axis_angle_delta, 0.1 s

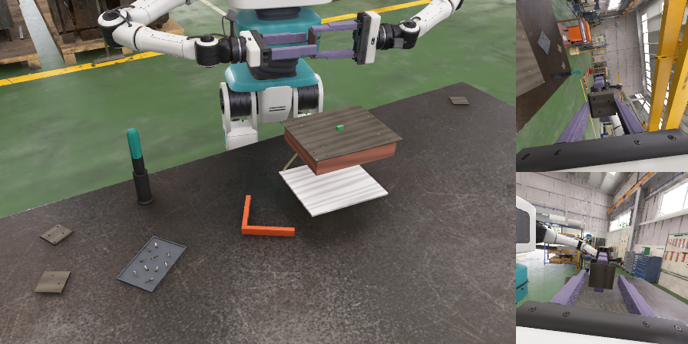R 400 -11 371, -1 100 0, 100 1 -2, 76. L 397 13 371, 0 -100 0, 0 0 100, 58. Base. Camera 1500 -374 802, -79 17 -59, 21 98 0

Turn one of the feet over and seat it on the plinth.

right position: 0.0 0.5 -0.1; rotation: -0.24 -0.64 -0.73 0.1
left position: 0.0 0.0 0.0; gripper: 4.8
base: 0.0 0.0 0.0
